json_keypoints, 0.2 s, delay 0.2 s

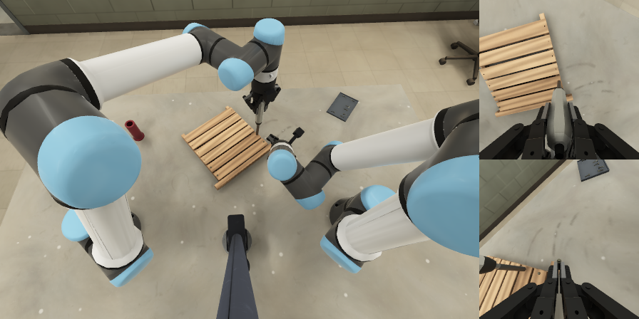R 334 -185 101, 66 -21 -72, -61 -71 -35, 2. L 427 -105 210, 0 0 -100, 38 -93 0, 27. Camera -97 -3 844, 45 -2 -89, -5 -100 0
{"right": {"points": [254.6, -160.6, 187.6, 340.3, -177.6, 104.5, 326.9, -193.3, 96.9]}, "left": {"points": [426.7, -105.3, 329.7, 435.7, -127.0, 209.7, 418.2, -83.8, 209.7]}}

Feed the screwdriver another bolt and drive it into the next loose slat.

{"right": {"points": [252.6, -120.3, 164.6, 343.9, -126.1, 86.2, 338.5, -145.6, 84.0]}, "left": {"points": [427.2, -104.3, 325.6, 434.0, -122.1, 205.7, 420.2, -88.1, 205.5]}}
